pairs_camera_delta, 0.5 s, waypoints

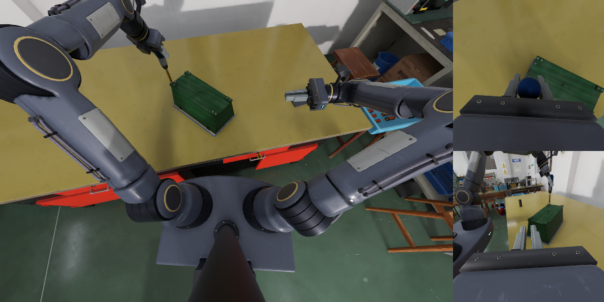R 232 -205 566, -99 1 16, 5 -92 39, 9. L -269 -402 626, 13 -6 99, 95 29 -11, 35. Base. Camera 1469, 0 -39 -92

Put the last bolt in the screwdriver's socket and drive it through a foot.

R: position x=+1 y=+1 z=+0 rotation rx=+0.2 ry=+0.4 rz=-0.2 grip=+1 | L: position x=+11 y=+7 z=-12 rotation rx=+0.2 ry=-0.2 rz=-0.6 grip=-35 | base forward=+0 left=+0 turn_left=+0.0
